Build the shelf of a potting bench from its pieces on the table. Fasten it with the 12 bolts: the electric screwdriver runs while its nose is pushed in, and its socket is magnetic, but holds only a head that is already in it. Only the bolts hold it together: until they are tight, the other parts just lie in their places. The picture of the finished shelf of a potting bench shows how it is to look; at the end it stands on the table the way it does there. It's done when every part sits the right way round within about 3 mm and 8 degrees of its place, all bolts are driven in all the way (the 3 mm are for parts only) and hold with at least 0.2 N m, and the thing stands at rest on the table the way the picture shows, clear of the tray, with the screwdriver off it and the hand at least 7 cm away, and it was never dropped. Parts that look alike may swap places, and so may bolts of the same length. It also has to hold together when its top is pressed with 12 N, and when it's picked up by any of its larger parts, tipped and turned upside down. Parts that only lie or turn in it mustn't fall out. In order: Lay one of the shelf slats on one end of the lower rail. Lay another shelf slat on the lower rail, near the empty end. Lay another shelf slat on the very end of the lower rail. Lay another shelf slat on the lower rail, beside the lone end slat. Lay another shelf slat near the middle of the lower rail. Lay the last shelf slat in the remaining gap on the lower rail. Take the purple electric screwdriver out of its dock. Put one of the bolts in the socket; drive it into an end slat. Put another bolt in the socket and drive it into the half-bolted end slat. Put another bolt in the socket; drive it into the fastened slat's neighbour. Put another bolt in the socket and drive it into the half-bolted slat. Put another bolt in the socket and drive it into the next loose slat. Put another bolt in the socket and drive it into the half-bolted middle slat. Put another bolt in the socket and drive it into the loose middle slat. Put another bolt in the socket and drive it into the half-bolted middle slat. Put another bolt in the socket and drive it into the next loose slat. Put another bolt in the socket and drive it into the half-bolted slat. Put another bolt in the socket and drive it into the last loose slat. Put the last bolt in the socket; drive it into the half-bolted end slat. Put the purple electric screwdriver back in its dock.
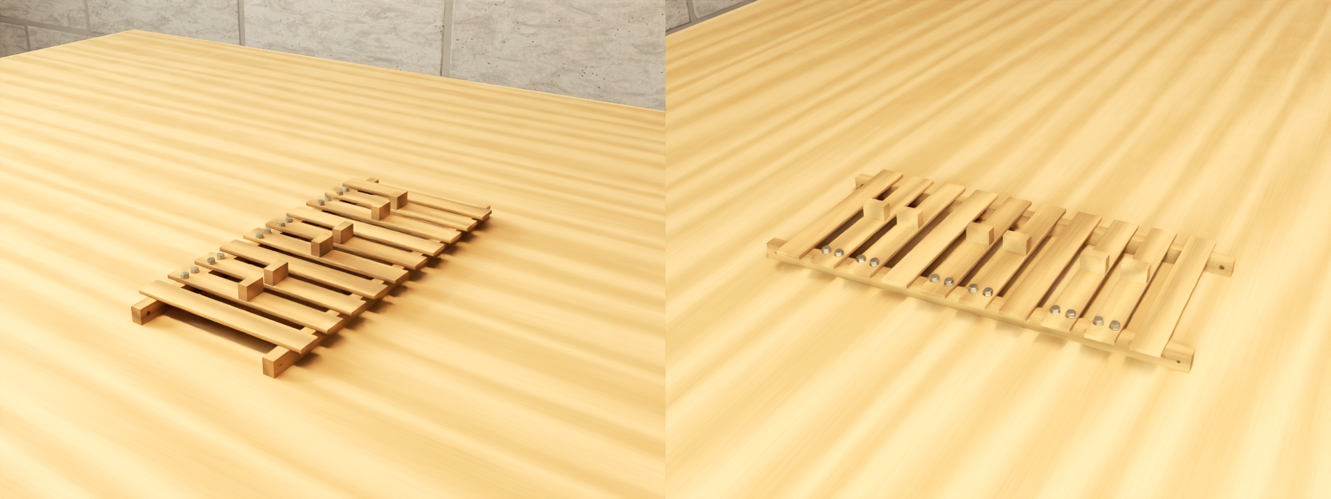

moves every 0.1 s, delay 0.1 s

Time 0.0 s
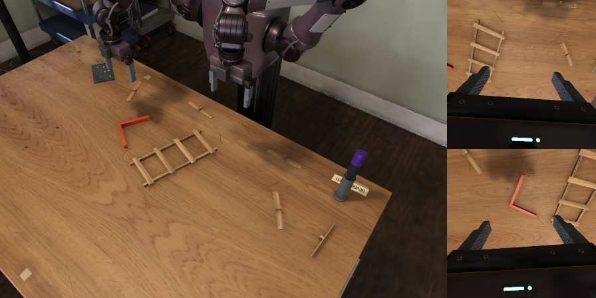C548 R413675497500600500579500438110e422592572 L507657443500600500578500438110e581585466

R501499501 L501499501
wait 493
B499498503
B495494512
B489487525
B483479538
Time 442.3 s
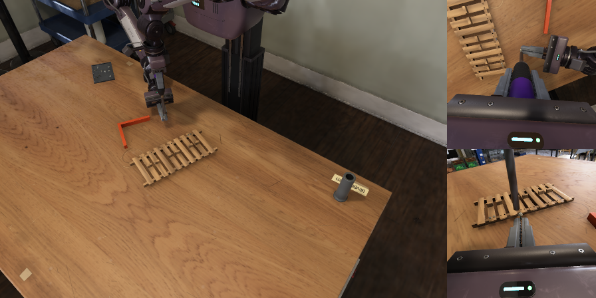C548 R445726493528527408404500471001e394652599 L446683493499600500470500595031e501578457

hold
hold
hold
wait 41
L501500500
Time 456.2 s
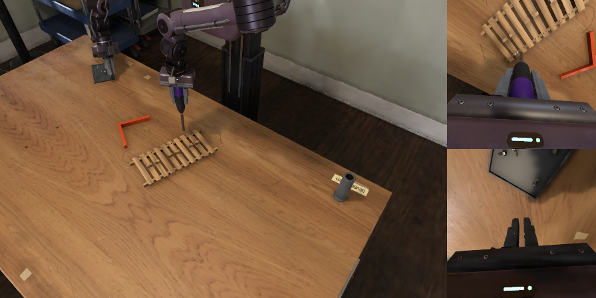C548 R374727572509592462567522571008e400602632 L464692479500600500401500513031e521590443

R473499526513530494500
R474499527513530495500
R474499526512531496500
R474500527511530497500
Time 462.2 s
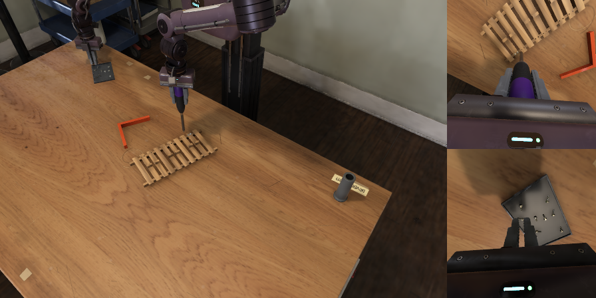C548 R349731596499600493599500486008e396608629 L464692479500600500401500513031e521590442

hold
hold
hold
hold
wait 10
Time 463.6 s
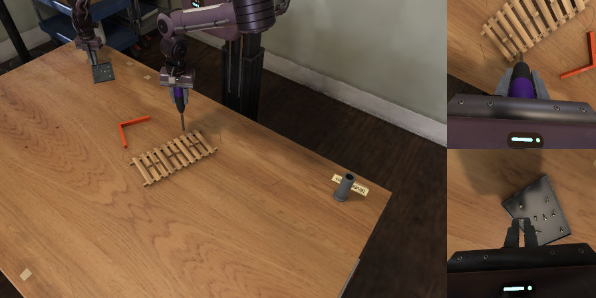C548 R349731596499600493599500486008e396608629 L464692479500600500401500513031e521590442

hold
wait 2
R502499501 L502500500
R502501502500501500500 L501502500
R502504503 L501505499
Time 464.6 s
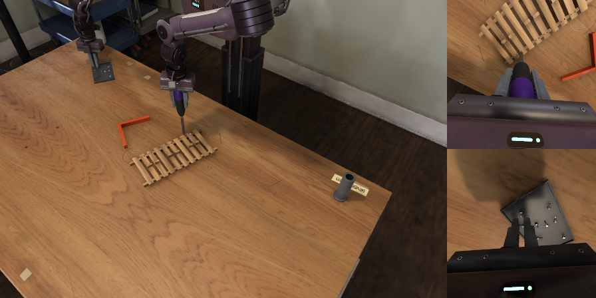C548 R349735598499600493599500486008e395610628 L464696478500600500401500513031e520592442

R501506501 L502504500
R502505501 L502502501
R502503501 L501501501
R501501500500500500503 L501501500
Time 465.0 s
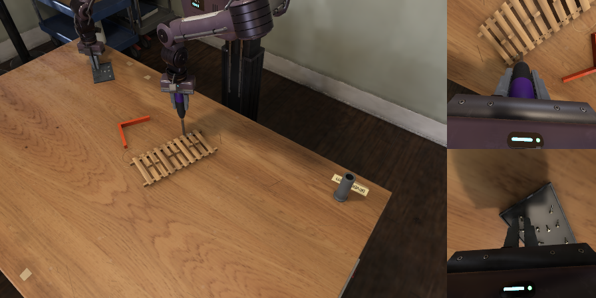C548 R349738598499600493599500486008e394612627 L464698478500600500401500513031e519594442

R501500500500500500503 L501500500
R501499500500500501503 L501500500
R501499500500500501503
R501498500500500500496
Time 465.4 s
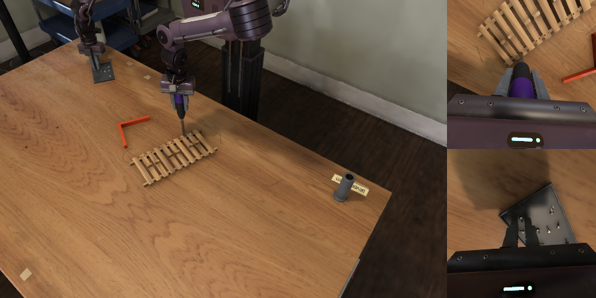C548 R349739598499600493599500486011e394612627 L464699478500600500401500513031e519594442

hold
R501499500
hold
hold
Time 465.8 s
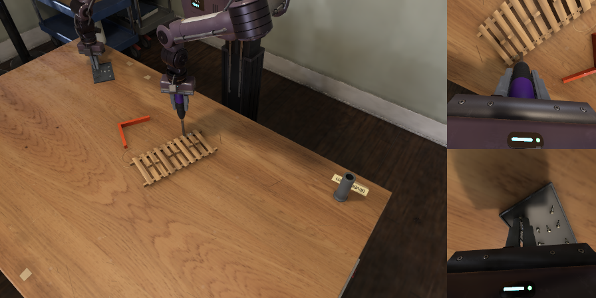C548 R349738598499600493599500486004e394612627 L464699478500600500401500513031e519594442

hold
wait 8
R502499501 L502499501
R502499502
R502499503
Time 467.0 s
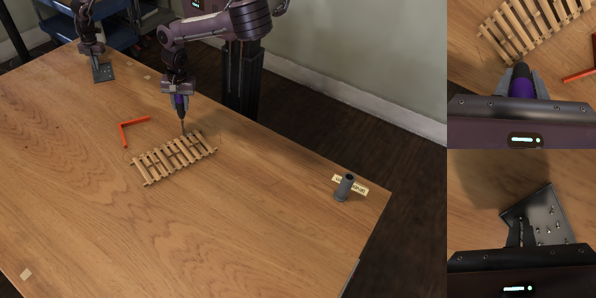C548 R349739598499600493599500486004e394612627 L464699478500600500401500513031e519594442

R501499503 L501499500
R501500501
R501501500
L502499500
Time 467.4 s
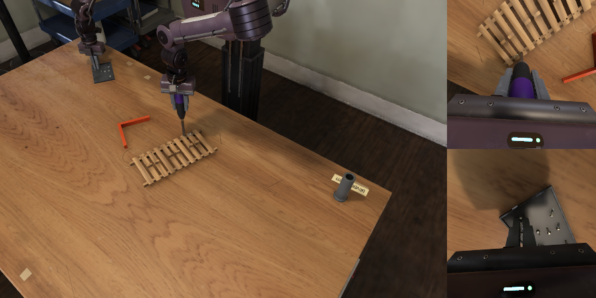C548 R349739599499600493599500486004e394612627 L464699478500600500401500513031e519595442

R501500500500500500495
hold
hold
hold
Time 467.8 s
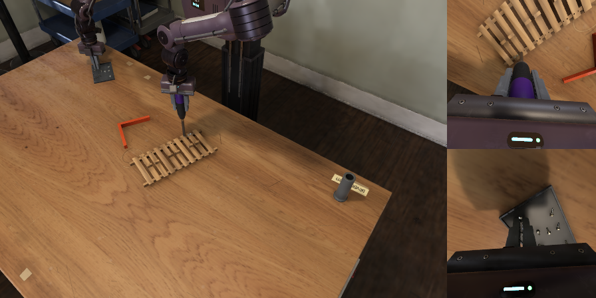C548 R349739599499600493599500486002e394612627 L464699478500600500401500513031e519595442

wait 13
L501499500
hold
hold
L501500501
hold
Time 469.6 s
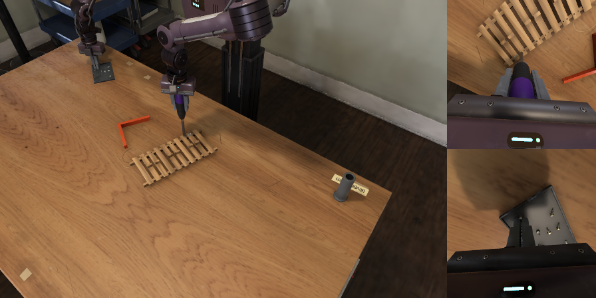C548 R349739599499600493599500486001e394612627 L464699478500600500401500513031e519595442

L501500500
L501500500
L502501500
hold
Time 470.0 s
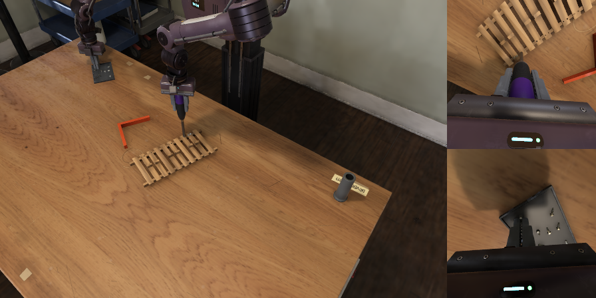C548 R349739599499600493599500486001e394612627 L464700478500600500401500513031e518595442

hold
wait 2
L501499501
hold
hold
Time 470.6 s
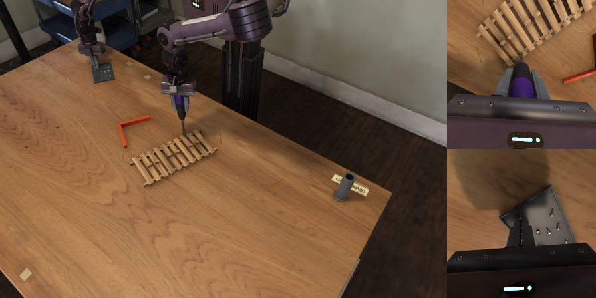C548 R349739599499600493599500486001e394612627 L464700478500600500401500513031e518595442

hold
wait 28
R501497499 L502500500
R500493498 L502501500
R496487491500501500500 L502502500
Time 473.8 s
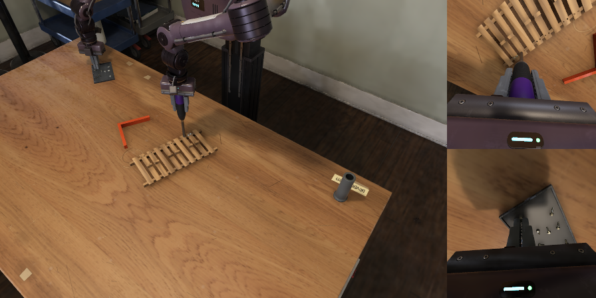C548 R349738599499600493599500486001e394612627 L464700478500600500401500513031e518595442

R492484482500502499500 L502503500
R491484469501503497500 L502503500
R493486457501505495500 L501503500
R499489451501508493500 L501503500
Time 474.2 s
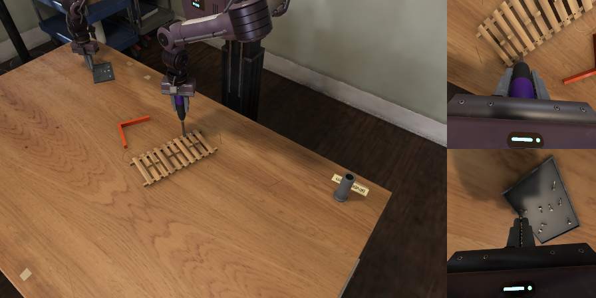C548 R346732588502600493598497482001e393613625 L464700478500600500401500513031e518596442

R505492450502509493500 L502503500
R511494451502509492500
R515495451502510492500
R518496452503510492500
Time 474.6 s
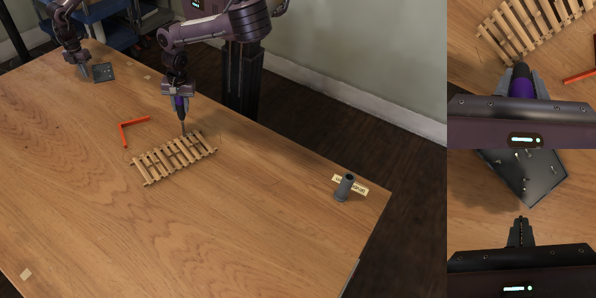C548 R348729566513599494594486468001e388623615 L464701478500600500401500513031e518596442

R519497453503510491500
R522498454503510491500e491514461
R525499455504511491500e492507460
R526498456504511491500e493502459
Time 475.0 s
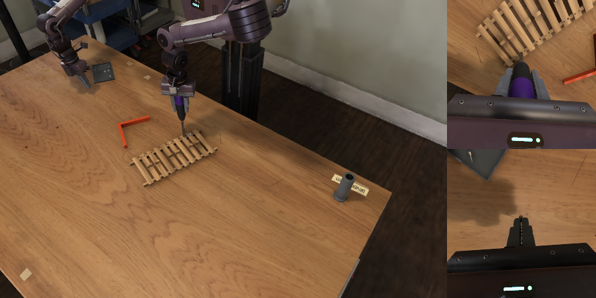C548 R356729545525597496585476453001e384630600 L464701478500600500401500513031e518596442

R529497457504510491500e495500459 L502502501
R531497458504510491500e497498459
R531498459505510491500e499498458
R532498461506510492500e502498457
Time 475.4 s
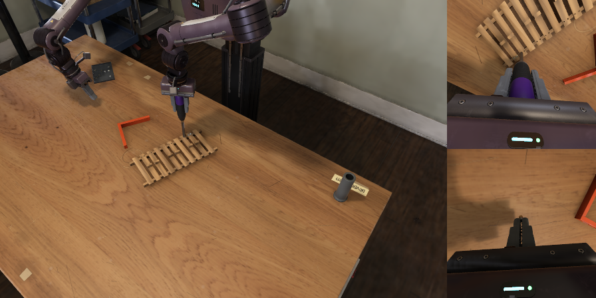C548 R368728526538592497572468438001e381630583 L464701478500600500401500513031e518596442

R534498462506510491500e504498459
R536498462506510491500e506497459
R536498464506510491500e509500461
R538497464506510492500e512501462
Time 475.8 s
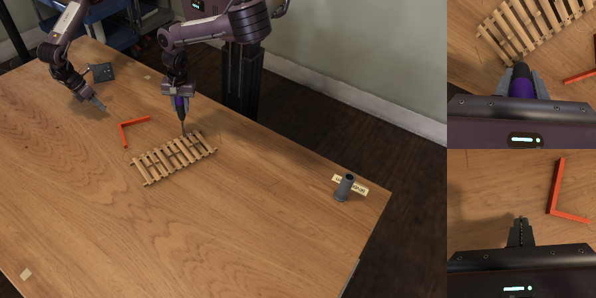C548 R382727509551586499557466425001e382629566 L464701478500600500401500513031e518596442

R540498466507510492500
R540499468508509491500e516509464
R540499469508509491500
R541498470508509492500e521509467
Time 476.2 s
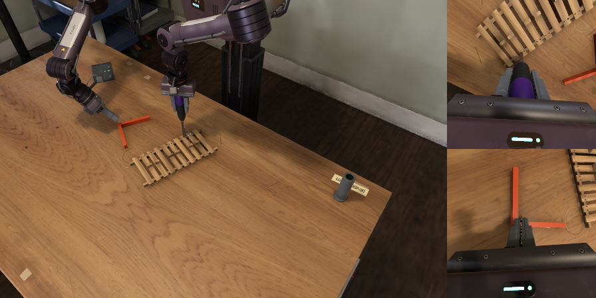C548 R399727493562579500541469414001e387631551 L464701478500600500401500513031e518596442

R543498472508508492500
R545499474508508491500
R546499475508508491500
R547499477508507492500e527512475
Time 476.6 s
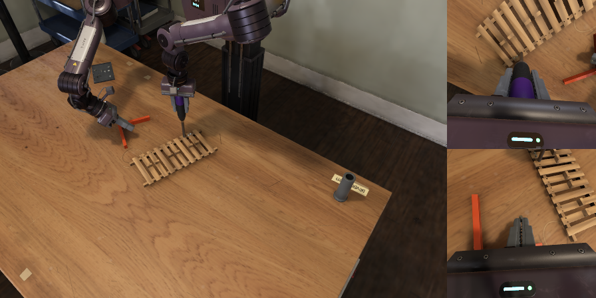C548 R417727480572570501525475406001e397635538 L464701478500600500401500513031e518596442

R548500480509507493500
R549501483509507493500
R550501485508506492500
R551501489508506492500
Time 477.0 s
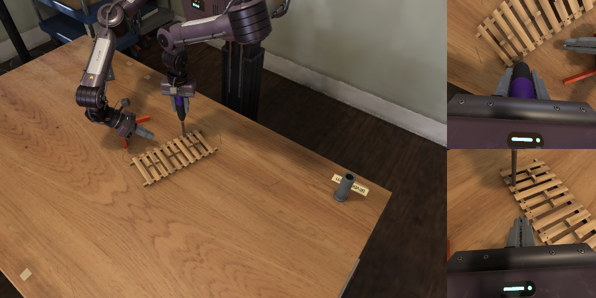C548 R438728471580560502513486402001e408641529 L464701478500600500401500513031e518596442

R552501493508505494500
R548502499507504495500
R542503504505503496500
R532505508503503497500
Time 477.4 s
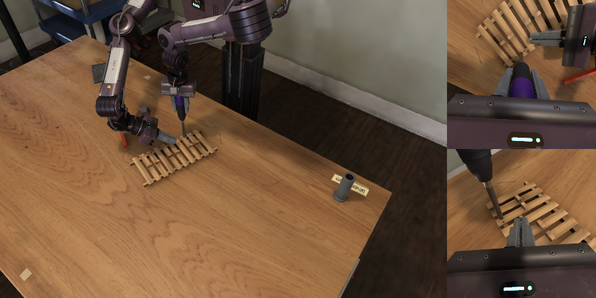C548 R460729467585552503506497400001e418647525 L464701478499600500401499513031e518596442

R523506509502502498500
R515506508
R508505506
R503505504500500500500
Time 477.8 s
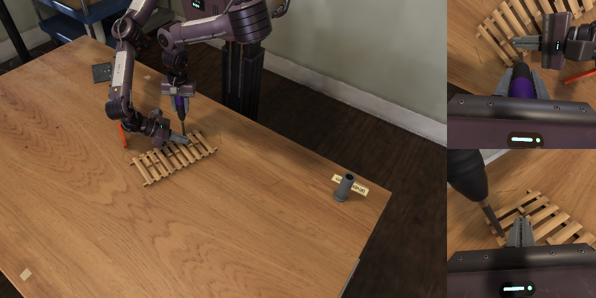C548 R469732470586550503503499400001e418653529 L464701478499600500401499513031e518596442

R501504503
R501503502
R500502502
R499503502
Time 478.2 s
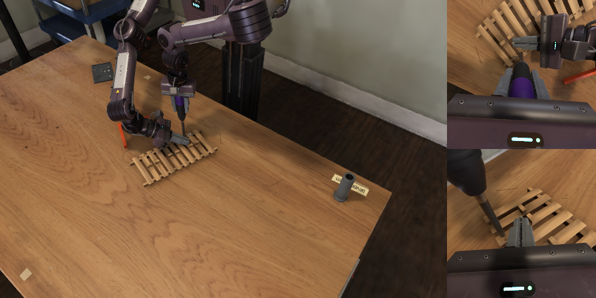C548 R469734470587550503503500400001e420653528 L464701478499600500401499513031e518596442

hold
R499504502
hold
hold
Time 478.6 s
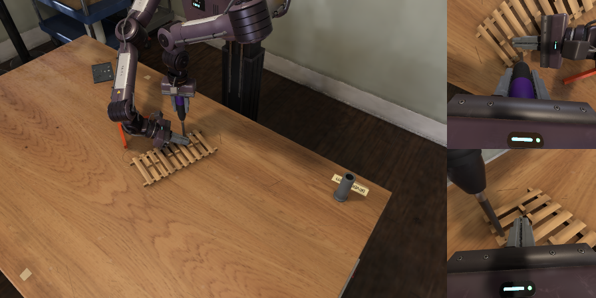C548 R469734470587549503503499400001e421653527 L464701478499600500401499513031e518596442

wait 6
L500503501
hold
L500503501
L500503501
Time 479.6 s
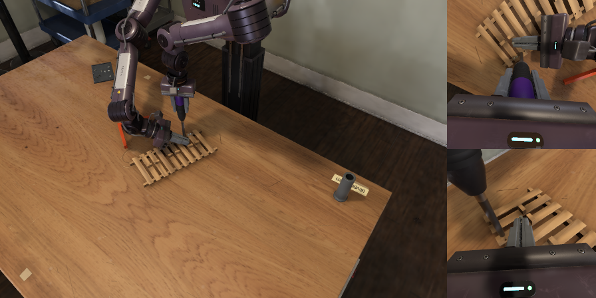C548 R469734470587549503504499400001e421653527 L464701478500600500401500513031e517596442

hold
L501503501
hold
hold
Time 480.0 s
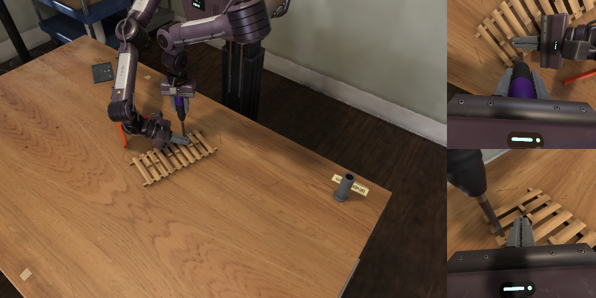C548 R469734470587549503504499400001e421653527 L464701478500600500401500513031e517596442

L500503501
hold
hold
hold
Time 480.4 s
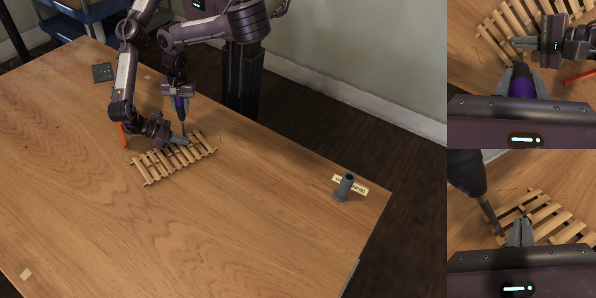C548 R469734470587549503504499400001e421653527 L464702478500600500401500513031e517596442

hold
L501503501
hold
hold
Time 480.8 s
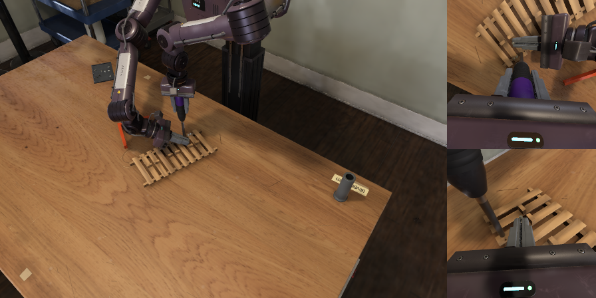C548 R469734470587549503504499400001e421653527 L464702478500600499401500512031e517596442

hold
hold
hold
hold
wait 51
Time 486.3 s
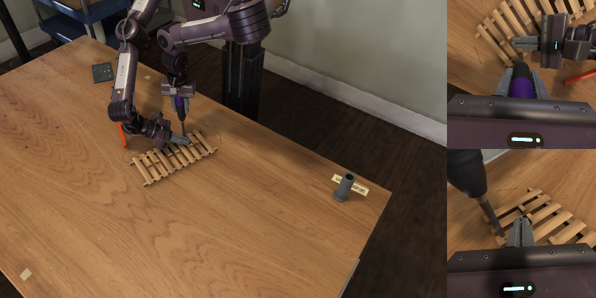C548 R469734470587549503504499400001e421653527 L464702478500600500401500513031e517596442

hold
hold
L500501501
L500500501
